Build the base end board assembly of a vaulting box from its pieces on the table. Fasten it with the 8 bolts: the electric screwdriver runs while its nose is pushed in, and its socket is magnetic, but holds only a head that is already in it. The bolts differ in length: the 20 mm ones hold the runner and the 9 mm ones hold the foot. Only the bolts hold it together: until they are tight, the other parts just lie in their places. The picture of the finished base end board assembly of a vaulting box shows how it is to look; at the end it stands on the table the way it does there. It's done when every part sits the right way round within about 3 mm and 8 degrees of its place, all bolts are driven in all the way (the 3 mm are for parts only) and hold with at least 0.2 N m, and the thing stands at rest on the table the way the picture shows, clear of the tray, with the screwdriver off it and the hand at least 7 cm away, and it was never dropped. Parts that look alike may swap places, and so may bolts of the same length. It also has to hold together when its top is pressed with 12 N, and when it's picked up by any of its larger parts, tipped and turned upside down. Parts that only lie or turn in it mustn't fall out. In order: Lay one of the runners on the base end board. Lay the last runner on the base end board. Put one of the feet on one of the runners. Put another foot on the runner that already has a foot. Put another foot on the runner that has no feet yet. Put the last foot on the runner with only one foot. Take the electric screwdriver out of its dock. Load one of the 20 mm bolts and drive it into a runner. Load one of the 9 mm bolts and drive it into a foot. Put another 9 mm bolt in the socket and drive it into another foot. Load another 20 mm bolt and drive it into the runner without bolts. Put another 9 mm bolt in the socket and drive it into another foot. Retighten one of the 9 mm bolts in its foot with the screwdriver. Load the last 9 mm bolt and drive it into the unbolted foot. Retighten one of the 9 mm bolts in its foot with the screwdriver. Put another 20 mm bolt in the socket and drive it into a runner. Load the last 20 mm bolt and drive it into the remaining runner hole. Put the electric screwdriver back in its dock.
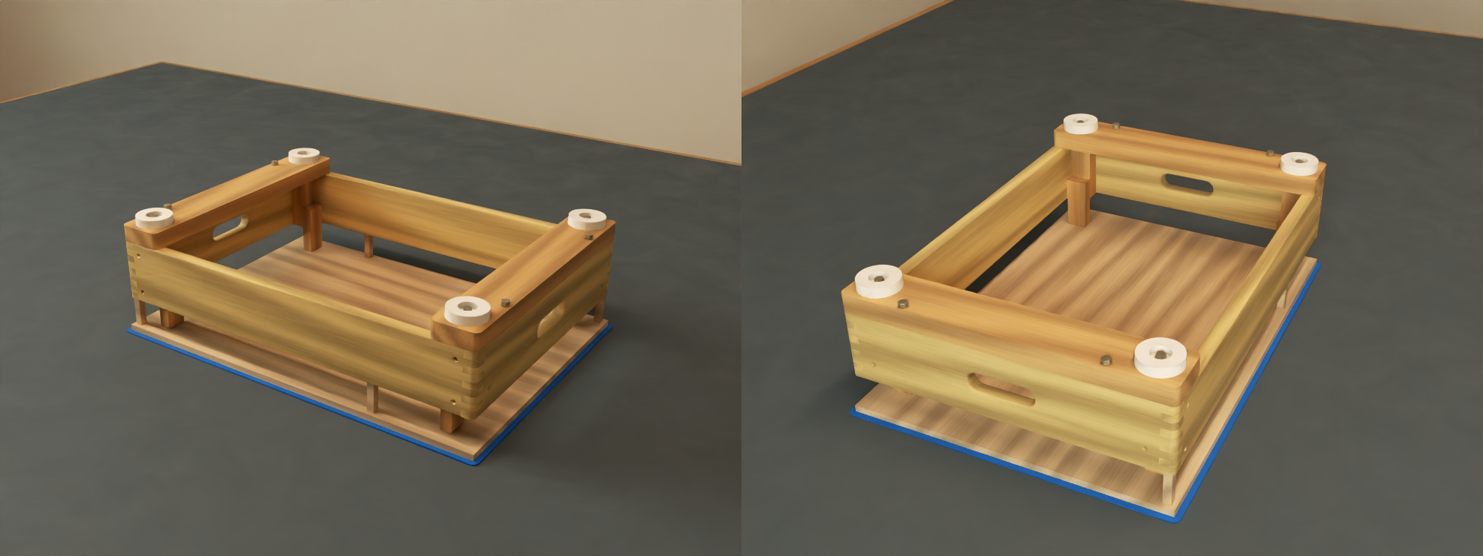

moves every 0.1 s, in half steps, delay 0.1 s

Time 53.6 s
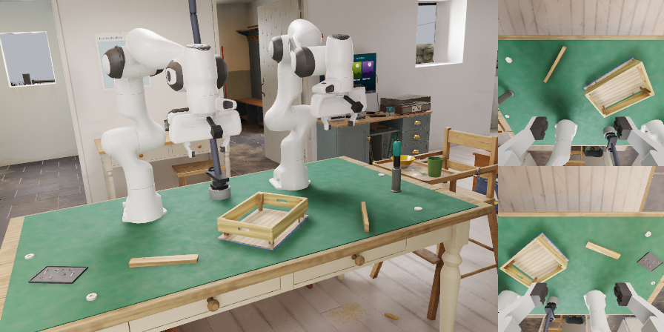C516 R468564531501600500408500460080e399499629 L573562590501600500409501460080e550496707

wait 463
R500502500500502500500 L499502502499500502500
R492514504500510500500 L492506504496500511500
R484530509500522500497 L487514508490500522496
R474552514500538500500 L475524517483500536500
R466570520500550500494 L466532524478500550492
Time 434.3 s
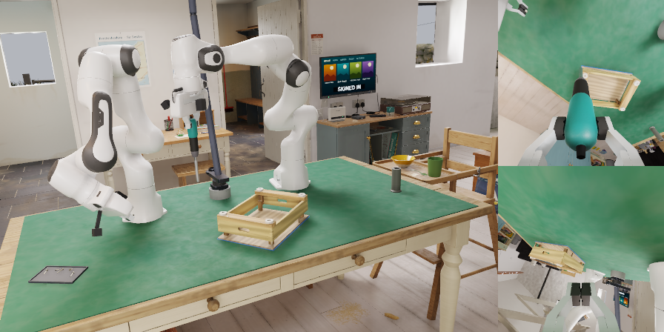C516 R400623571569566529442526577002e377497631 L449555595500600500536500593035e538513675

R595468548535514474500
R594472546535514474500
R594474546536512475500
R595474550536510475500
R593478554534510476500
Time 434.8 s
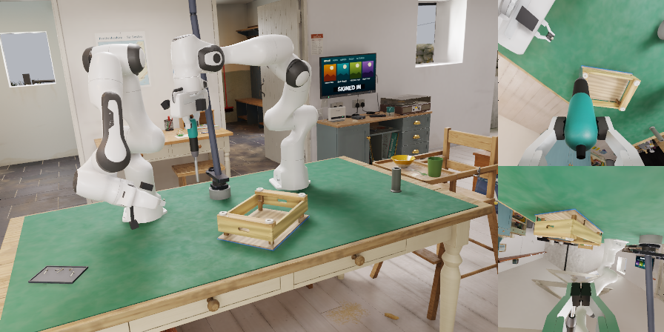C516 R425615583584539537456511589002e381496632 L449555595500600500536500593035e538513675

R595484555530508481500
R589490548522504486500
R576496537512502491500
R556502526506502496500
R540504518
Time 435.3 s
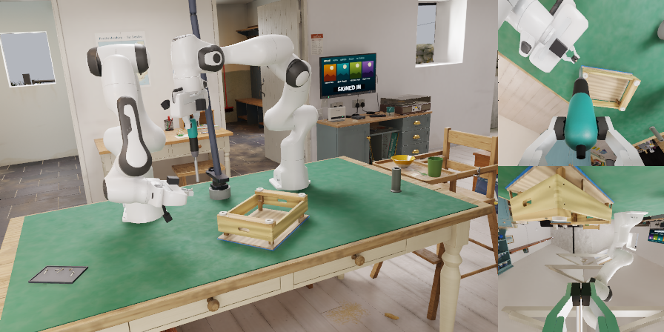C516 R446613594589523539460500592002e385497631 L449555595500600500536500593035e538513675

R524504511
R511502504
hold
R500500500
hold
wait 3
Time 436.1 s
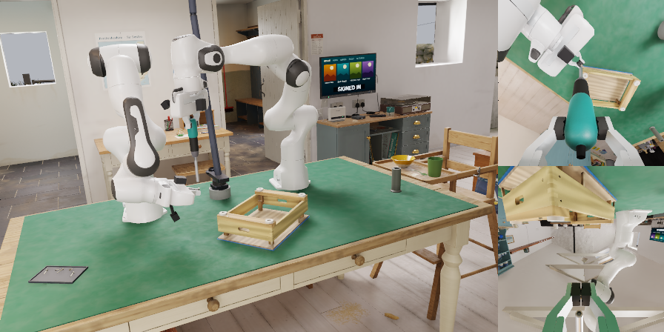C516 R449614596589523538460500592002e386497631 L449555595500600499536500593035e538513675

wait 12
L500502500502494501500
L497510501500478500500
L499516502500466500500
L501516504500464500500
L504514501499470502500
L504512501500484500500
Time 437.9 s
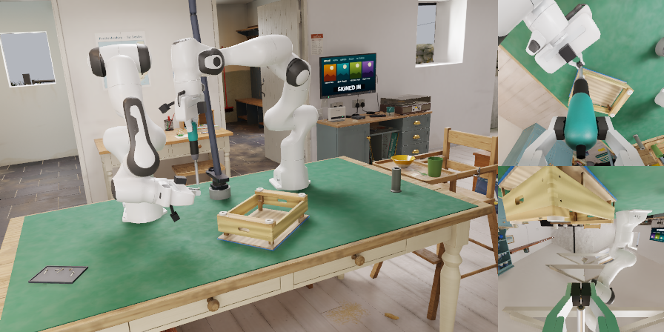C516 R449614596589523538460500592002e386497630 L449558596500600500513500599035e538512676

L503510499500494500500
L500506500
hold
hold
hold
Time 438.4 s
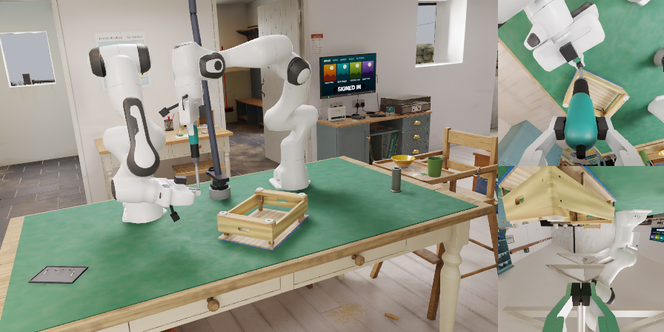C516 R449614596589523539460500592002e386497631 L449560596500600500508500600035e538511676

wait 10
L500500500
L500502500500502500500
L502504501500514500500
L503502499500526500500
L501502498500534500500
L500502500500534500500e508508490
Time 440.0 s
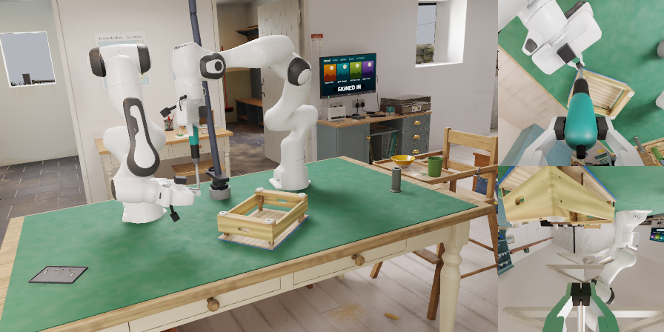C516 R449614596589523538460500592002e386497630 L450561596500600500525500597035e539512675

L499500502500534500500
R500498500 L500500500500534500500
L500498500500534500500
L500498500500532500500
L500498500500522500500
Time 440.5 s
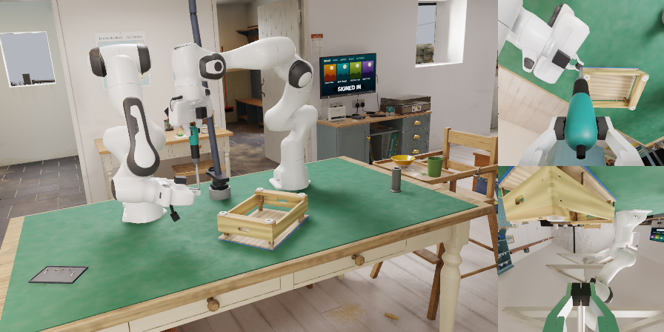C516 R449614596589523538460500592001e386497631 L450561596500600500554500584035e541513674

hold
L500498500
hold
hold
hold
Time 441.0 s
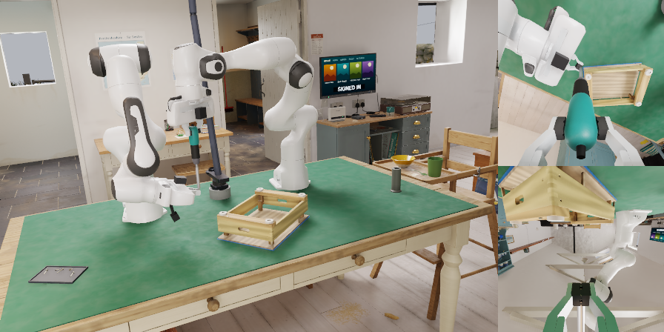C516 R449614596589523538460500592001e386497631 L450561596500600500557500582035e541514674

hold
hold
hold
hold
hold
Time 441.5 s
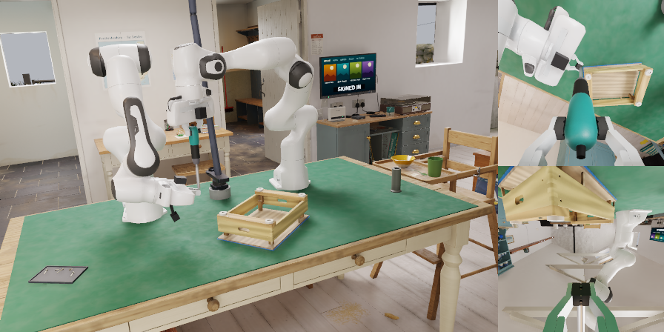C516 R449614596589523539460500592001e386497631 L450561596500600500557500582035e541514674

hold
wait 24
R500500500500500500514
hold
hold
hold
